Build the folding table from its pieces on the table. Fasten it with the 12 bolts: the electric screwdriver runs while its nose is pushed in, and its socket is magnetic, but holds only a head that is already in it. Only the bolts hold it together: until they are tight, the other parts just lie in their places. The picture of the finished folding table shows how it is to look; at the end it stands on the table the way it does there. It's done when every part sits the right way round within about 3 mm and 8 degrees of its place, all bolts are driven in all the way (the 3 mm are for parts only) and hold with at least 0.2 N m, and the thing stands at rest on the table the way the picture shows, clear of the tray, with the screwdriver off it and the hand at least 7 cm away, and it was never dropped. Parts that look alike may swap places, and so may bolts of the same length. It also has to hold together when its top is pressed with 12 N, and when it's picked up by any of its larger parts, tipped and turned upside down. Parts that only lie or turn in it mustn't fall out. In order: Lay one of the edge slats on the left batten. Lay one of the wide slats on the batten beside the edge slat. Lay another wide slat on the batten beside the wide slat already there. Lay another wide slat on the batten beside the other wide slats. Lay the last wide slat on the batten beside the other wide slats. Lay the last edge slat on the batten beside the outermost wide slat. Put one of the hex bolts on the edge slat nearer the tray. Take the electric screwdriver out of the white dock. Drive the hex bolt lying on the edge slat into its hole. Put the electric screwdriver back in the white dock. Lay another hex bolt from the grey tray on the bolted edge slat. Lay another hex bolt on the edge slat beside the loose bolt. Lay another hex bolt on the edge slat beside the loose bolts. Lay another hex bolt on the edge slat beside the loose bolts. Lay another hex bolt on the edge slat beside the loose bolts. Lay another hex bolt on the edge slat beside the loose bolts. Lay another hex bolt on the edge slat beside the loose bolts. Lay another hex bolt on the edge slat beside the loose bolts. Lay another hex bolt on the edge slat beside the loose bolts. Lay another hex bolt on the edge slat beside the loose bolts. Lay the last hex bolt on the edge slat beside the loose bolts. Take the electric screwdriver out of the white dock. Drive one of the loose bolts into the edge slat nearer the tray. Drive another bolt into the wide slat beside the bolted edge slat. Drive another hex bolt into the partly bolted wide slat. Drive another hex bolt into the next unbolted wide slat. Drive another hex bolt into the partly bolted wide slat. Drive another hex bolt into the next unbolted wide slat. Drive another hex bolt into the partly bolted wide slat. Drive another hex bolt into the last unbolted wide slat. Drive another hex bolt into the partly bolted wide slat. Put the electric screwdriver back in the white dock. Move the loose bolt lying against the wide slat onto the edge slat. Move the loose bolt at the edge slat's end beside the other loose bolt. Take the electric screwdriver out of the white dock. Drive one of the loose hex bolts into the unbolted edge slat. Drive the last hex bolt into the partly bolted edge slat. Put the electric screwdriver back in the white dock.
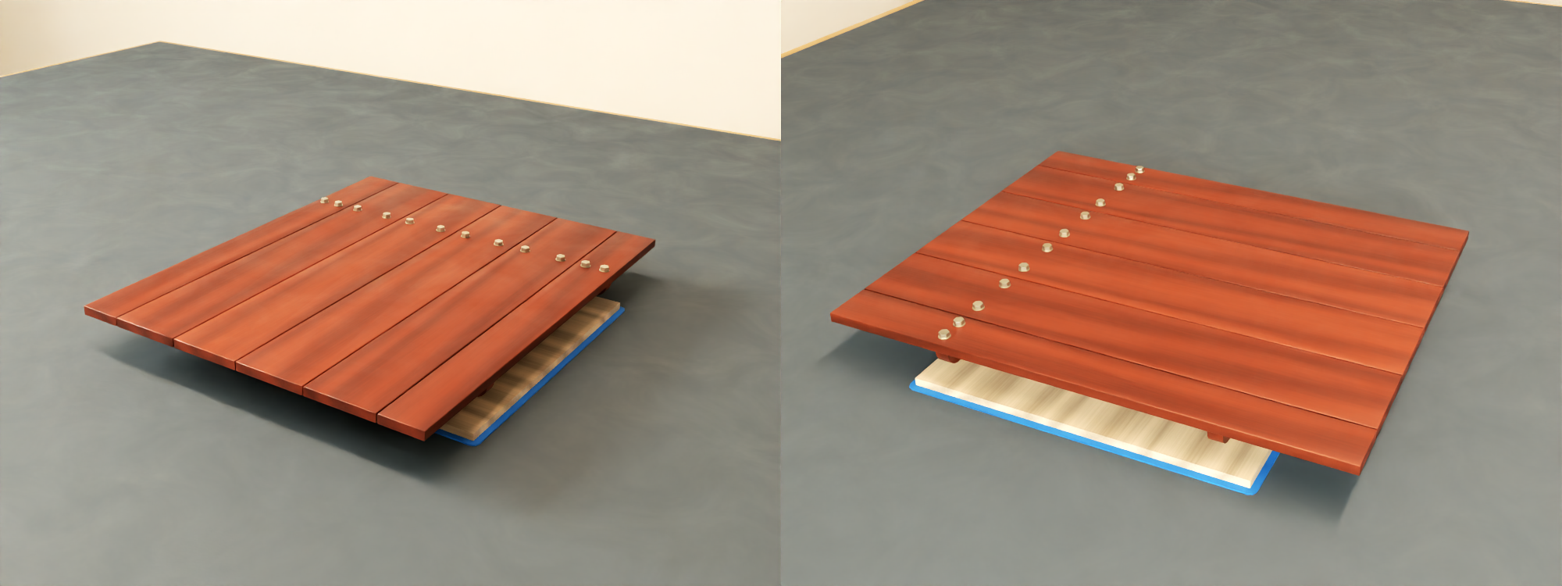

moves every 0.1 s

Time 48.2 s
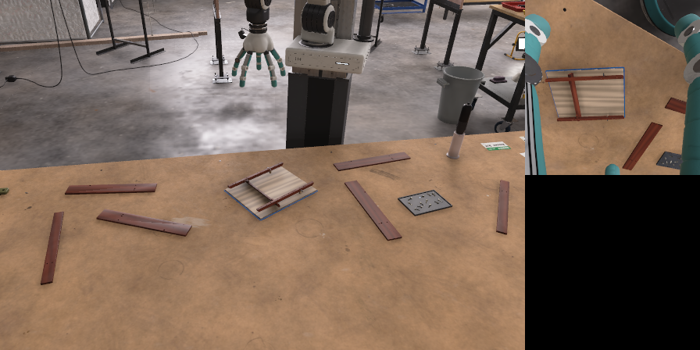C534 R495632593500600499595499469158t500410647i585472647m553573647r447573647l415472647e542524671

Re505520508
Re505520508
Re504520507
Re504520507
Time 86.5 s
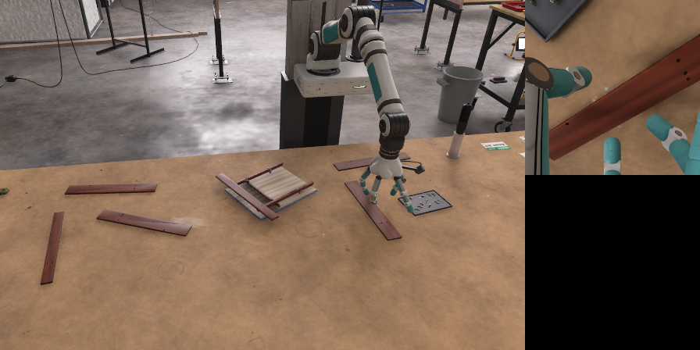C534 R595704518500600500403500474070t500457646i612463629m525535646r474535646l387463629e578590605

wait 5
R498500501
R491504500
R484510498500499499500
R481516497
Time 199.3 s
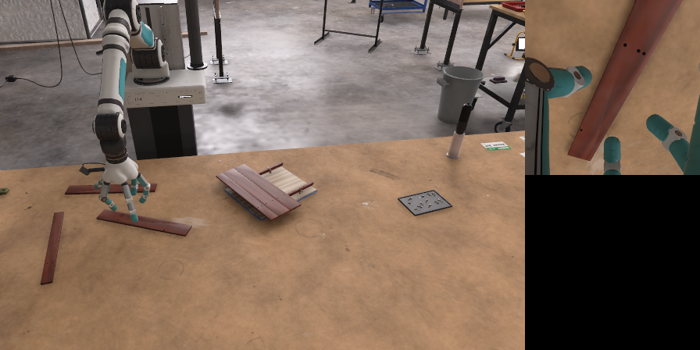C534 R396696497500600500567500575070t500457647i613463629m525535646r475534647l387463629e389579585

R521501493500467499500
R520507494500470499500
R517515494500473500500
R511519496500482500500
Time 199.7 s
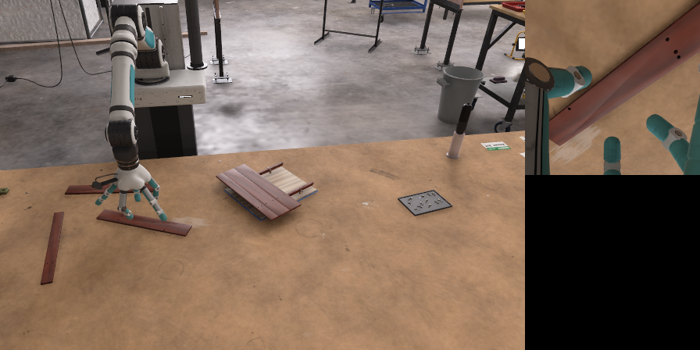C534 R404700494500600501529499596070t500457647i613463629m525535646r475534647l387463629e393584582

R504520500
R499513501
R498505501
hold
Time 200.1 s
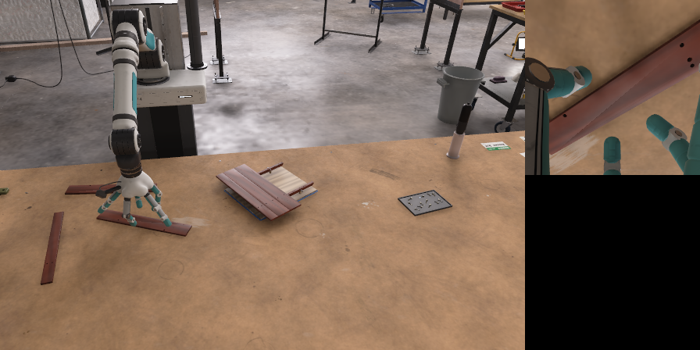C534 R405705494500600501527499596070t500457647i613463629m525535646r475534647l387463629e394587580

R499499501499500500500
hold
hold
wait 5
R498503504
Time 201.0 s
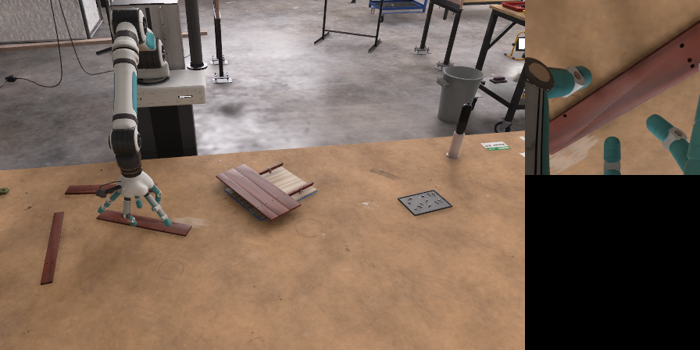C534 R405705494500600500527500596070t500457647i613463629m525535646r475534647l387463629e394587580

R496509507
R495515508
R496518507500499500500
R497517505
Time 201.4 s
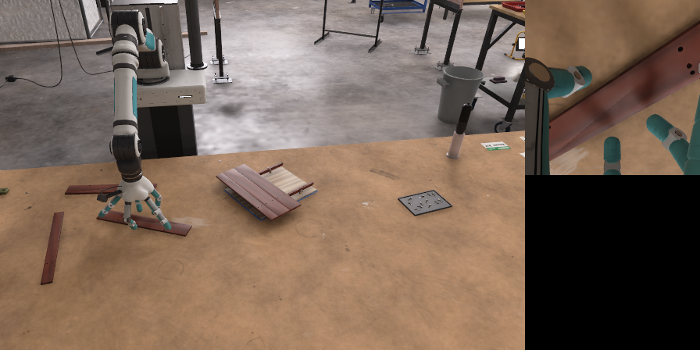C534 R403712497500600500526500596070t500457647i613463629m525535646r475534647l387463629e393588579

R498512502
R499506501
hold
R500500501
Rt500501500
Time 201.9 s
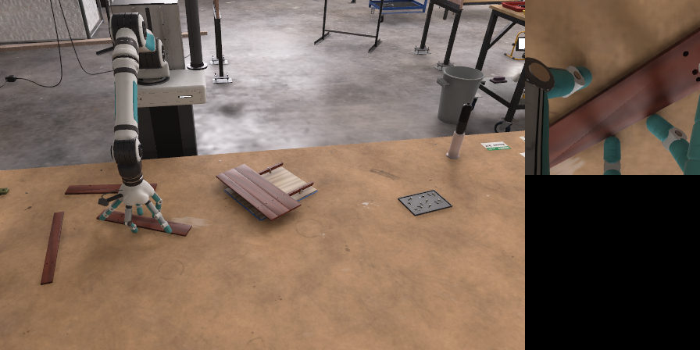C534 R403715497500600500526500596070t500457647i613463629m525535646r475534647l387463629e393590578

Rt500504500m498497500r502497500
Rt500507500m496494500r505494500
Rt500510500m494492500r506492500
Rt500511500m494491500r500501500
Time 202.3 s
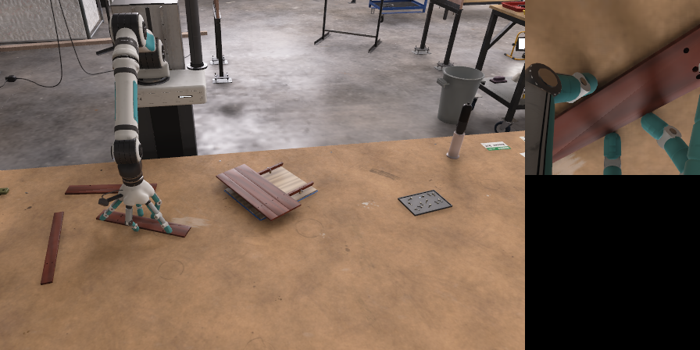C534 R403715497500600500526500596054t500466647i613463629m521529647r479529647l387463629e393590578

Rt500511500m493491500
Rt500501499m500500499r501498499
Rt500502498i499501501m499498498r505493499l502501502
Rt500503497i496502504m499496497r505493498l506502505
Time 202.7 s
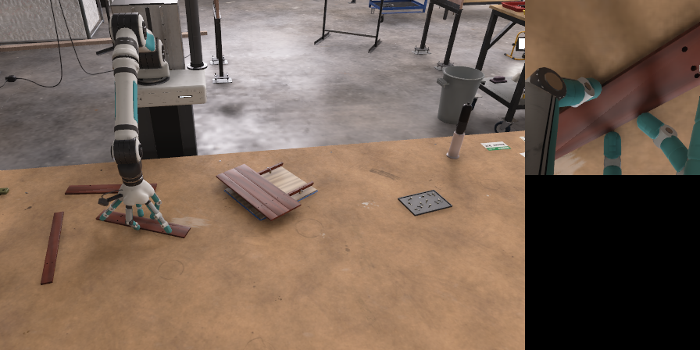C534 R403715497500600500526500596048t500470646i612464630m519527646r480527646l388464630e393590578

Ri495502505m498496499r504495499
Rt500503499i495502505l506502505
Rt500503499i496501504r502497499l506502505
Rt500503499i496501503m498496499r502497499l506502505
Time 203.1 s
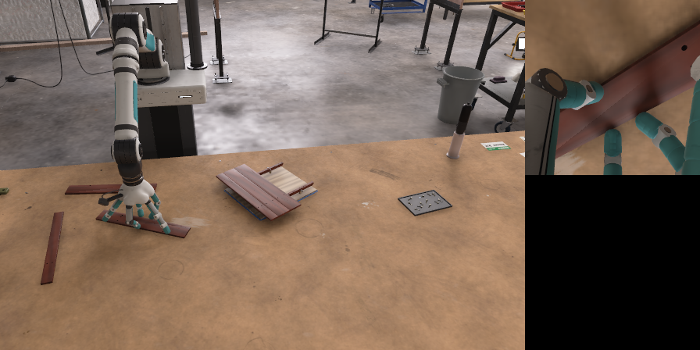C534 R403714497500600500526500596043t500474644i606466636m518526646r482525646l396466637e393590578

Rt500503499i496501503r502496498l506502504
Ri495502504l506502504
Ri494502504l506502504
Ri496501503l506502504
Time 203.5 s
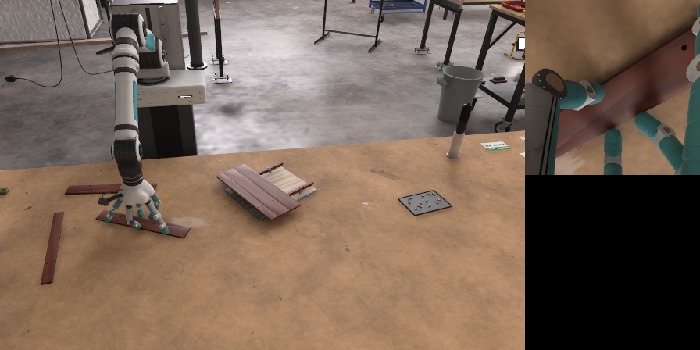C534 R403714497500600500526500596042t500474644i599468640m518526646r483525645l403469641e393590578

hold
Ri498501501
Ri500500499
R499499500i500500499
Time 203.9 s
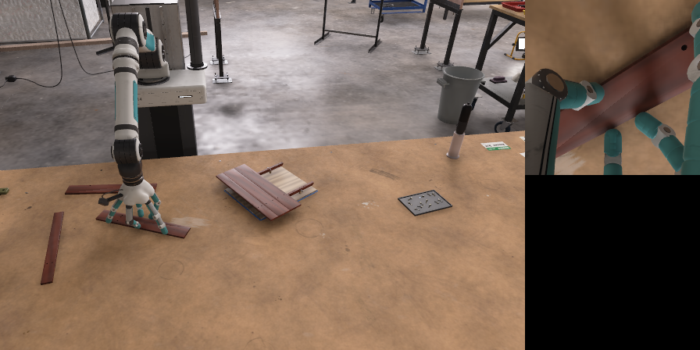C534 R403714497500600500526500596042t500474644i598468641m518526646r483525645l406470644e393590578

R499495500i497501502
R499491500i493502504r502497499
R499487501
R499483501i497501501
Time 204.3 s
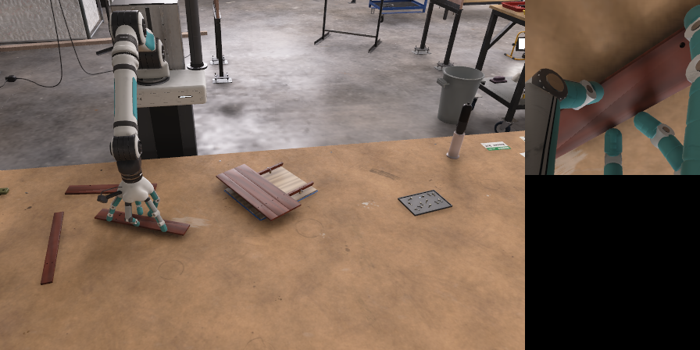C534 R403711497500600500526500596041t500473645i592470644m517525646r483524645l407470644e393588579

R499476501i498501501
R499473501i498501501
R500476500i497501501
R500484501
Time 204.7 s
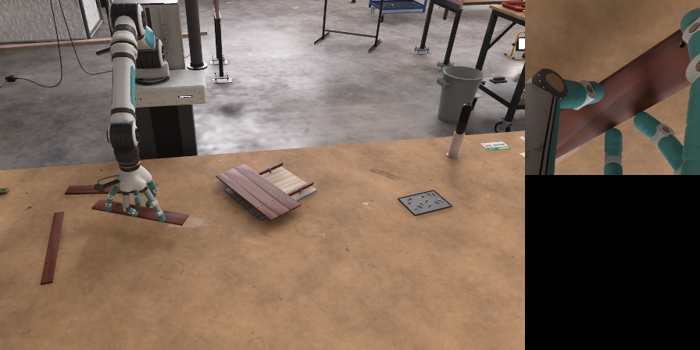C534 R403701497500600500526500596041t500473645i589471645m517524646r484524645l407470644e393583582

R499492500i499500500
hold
hold
hold
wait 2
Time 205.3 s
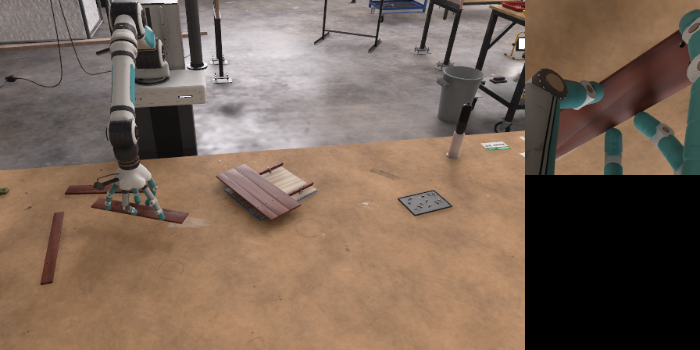C534 R403700497500600500526500596041t500473645i589471645m517524646r484524645l407470644e393583583

B500505499
B499515498
B498521498
B498518498
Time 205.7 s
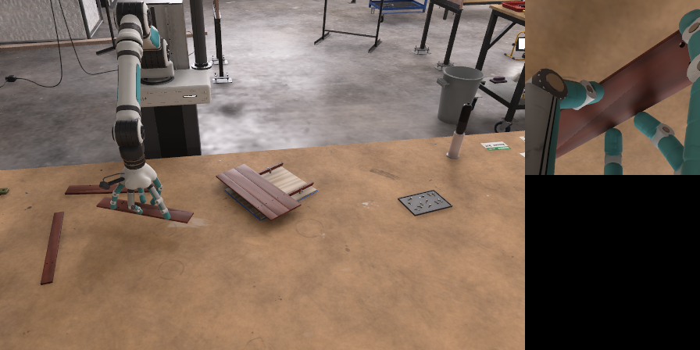C534 R408700498500600500527500596041t500473645i589471645m517524646r484524645l407470644e397583584

hold
hold
hold
hold
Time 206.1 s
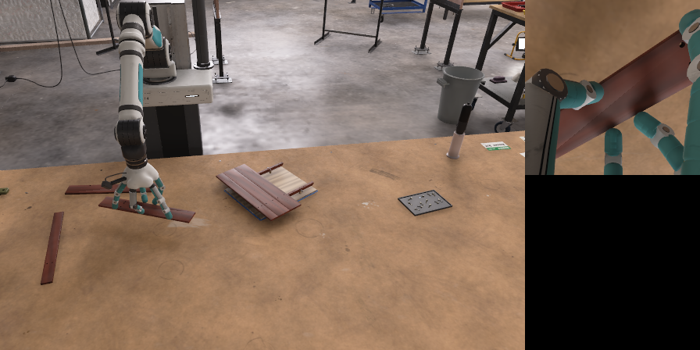C534 R408700498500600500527500596041t500473645i589471645m517524646r484524645l407470644e399583584

hold
hold
hold
hold
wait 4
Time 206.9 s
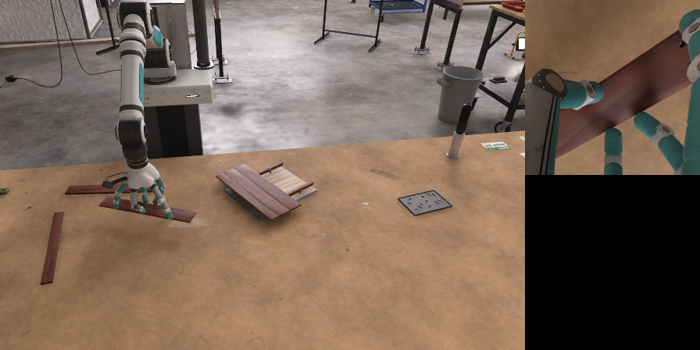C534 R409700499500600500527500596041t500473645i589471645m517524646r484524645l407470644e399583584

R500495501
R502488502
R510486506500502500500
R524491512500505500500
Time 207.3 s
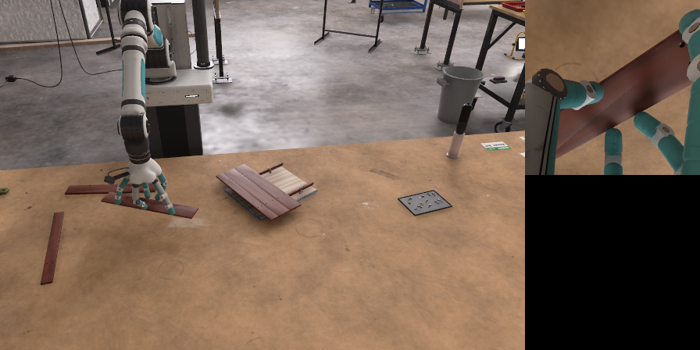C534 R412696500500600500529500596041t500473645i589471645m517524646r484524645l407470644e400580586

R537497518500507500500
R543499520500507500500
R544500522500508500500
R544500523500508499500
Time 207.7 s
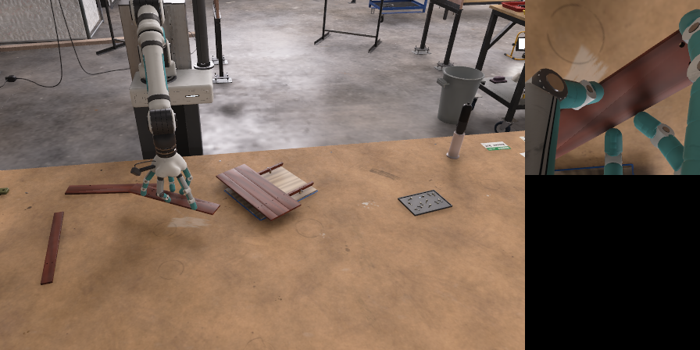C534 R430697509500600500540500592041t500473645i589471645m517524646r484524645l407470644e408577590

R545498523500508499500
R545499523500508500500
R545499522500508500500
R545499523500508499500
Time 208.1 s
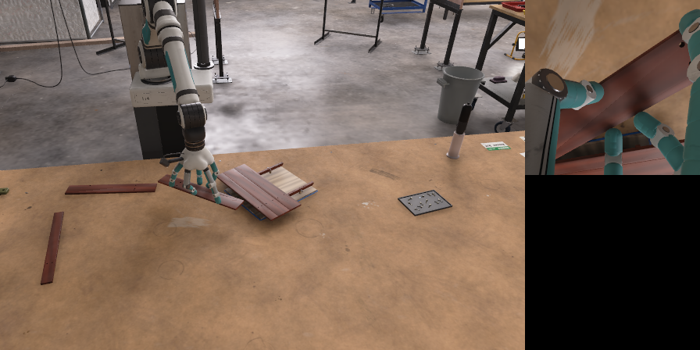C534 R450697518500600500550500586041t500473645i589471645m517524646r484524645l407470644e416575595

R546498523500508499500
R546497523500507499500
R545497523500507500500
R544498522500508500500
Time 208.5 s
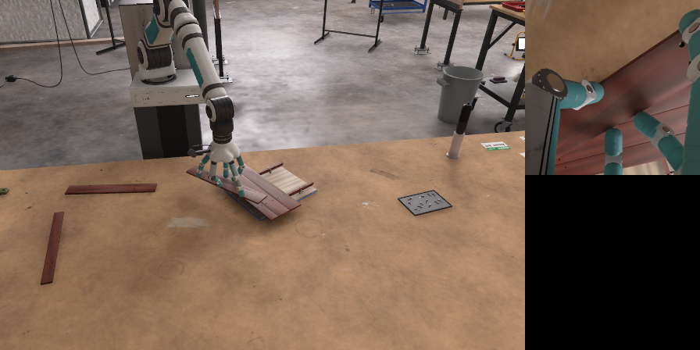C534 R470696528500600500560500580041t500473645i589471645m517524646r484524645l407470644e425575599

R544499521500508499500
R545499522500508499500
R545499523500508499500
R544500523500508499500
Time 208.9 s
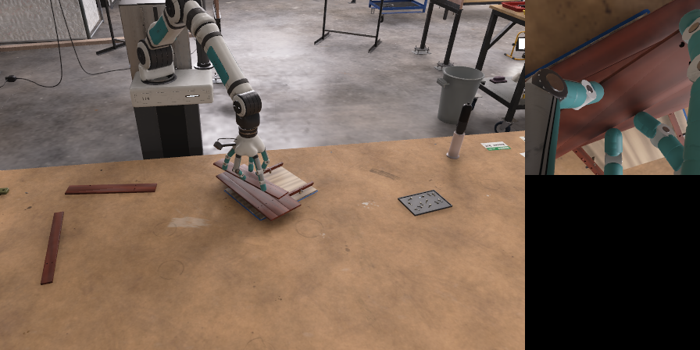C534 R489696537500600500569500572041t500473645i589471645m517524646r484524645l407470644e434577603

R544499523501508500500
R545498523500508500500
R542501521500507499500
R535508517500506499500
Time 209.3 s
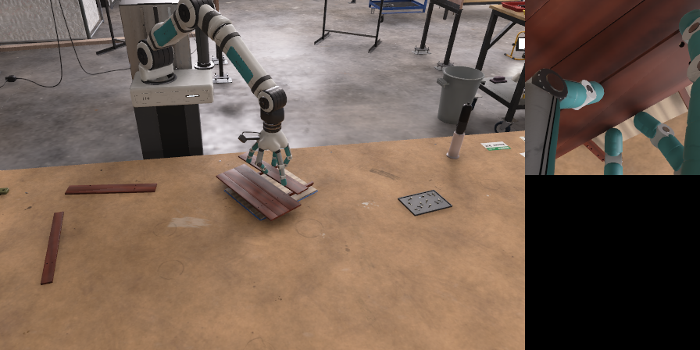C534 R508697546500600500577499564041t500473645i589471645m517524646r484524645l407470644e443581607

R523515511500504499500
R511517505
R502515501
R498512500
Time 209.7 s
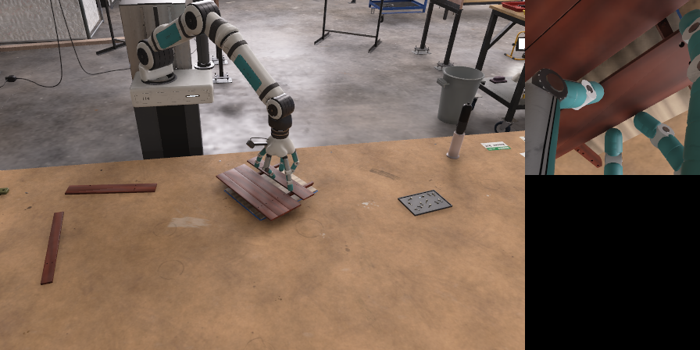C534 R513704548501600500578499562041t500473645i589471645m517524646r484524645l407470644e448587606

R498507500
hold
hold
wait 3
R499499501t500502499i502499499m499498499r500498500l499500499
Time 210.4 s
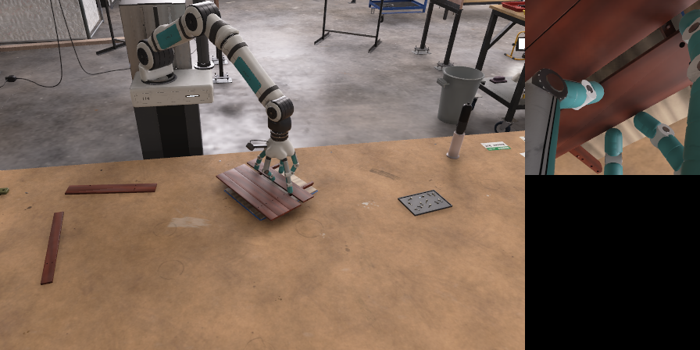C534 R512706548501600500578499562041t500473645i589471645m517524646r484524645l407470644e448588606

Rt500495501i510497495m503503500r497503501l492497495
Rt500487502i515495492m507508501r493508502l485495489
Rt500485501i517494489m508510501r492511501l484495488
R500495501t500497501i512496491m501502501r498502501l488496490
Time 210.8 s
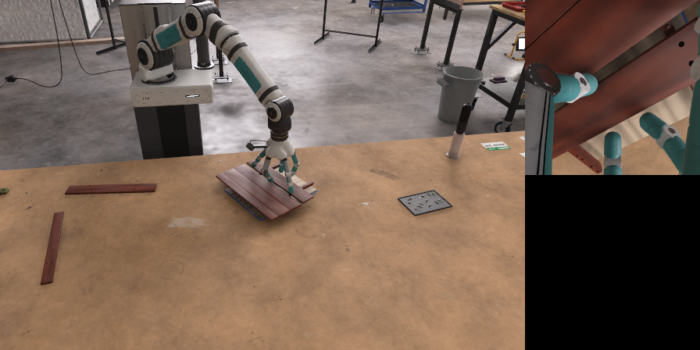C534 R512706548501600500578499562059t500463646i603466637m522531646r478531647l394465635e448588606

R500488500t500498500i508498493m501501500r499501500
R499482500t500496500i506498495m502503500r498502500
R498480501t500492500m505506500r495506500
R499483502t500490500m506508500r494508500
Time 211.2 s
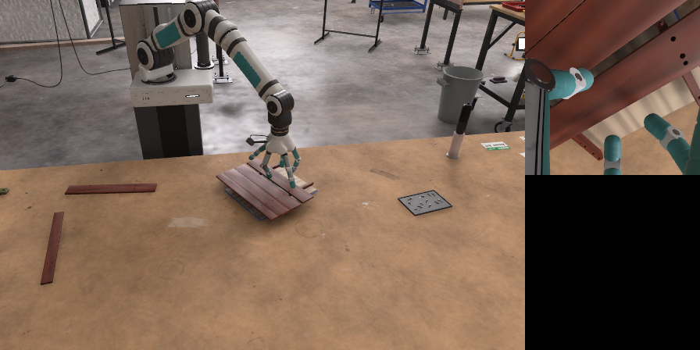C534 R513700548501600500578499562068t500457646i612463630m525534646r476534647l388463629e446585607

R499490502t500490500m506509500r493509500
hold
hold
hold
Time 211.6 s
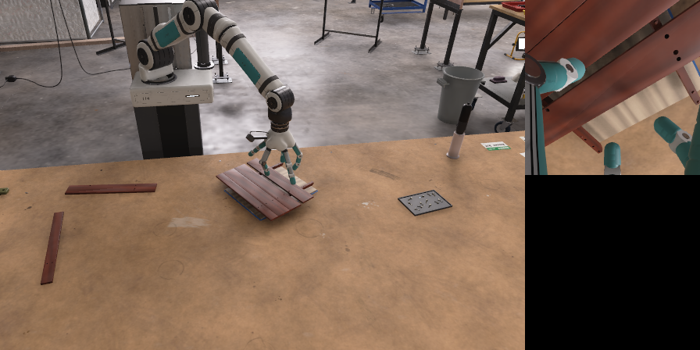C534 R513698548501600500578499562089t500448646i613463629m531543646r469542647l388463629e446584607

hold
Rt500497501m502502501r498503501
Rt500487503m507510502r493510502
Rt500476503m515520502r486519502
Rt500472500m518524500r484522500
